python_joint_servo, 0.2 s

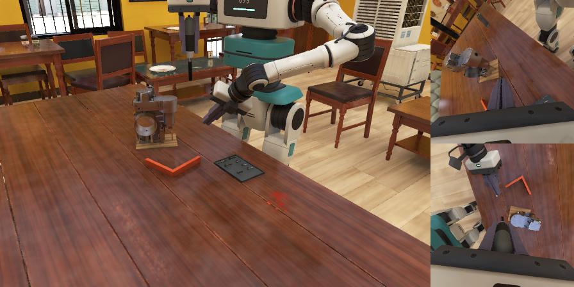R joints 105 12 -85 88 -76 99 23, 430 -5 345, 0 0 -100, 82 -58 0, 30. L joints 69 53 -90 95 -62 47 -112, 459 103 129, 1 -71 -70, -72 48 -50, 3. Torso joints 409. Base. Camera 1214 818 553, -67 -60 -44, -67 74 1
right.servo_j([1.827, 0.217, -1.476, 1.537, -1.326, 1.726, 0.396])
right.gripper.move(0.030)
left.servo_j([1.197, 0.919, -1.579, 1.664, -1.079, 0.823, -1.952])
left.gripper.move(0.003)
torso.move(0.409)
base.move(0.000, 0.000, 0.000)

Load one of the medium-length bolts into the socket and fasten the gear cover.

right.servo_j([1.828, 0.217, -1.475, 1.536, -1.325, 1.728, 0.396])
right.gripper.move(0.000)
left.servo_j([1.114, 0.923, -1.512, 1.672, -0.897, 0.781, -1.881])
left.gripper.move(0.000)
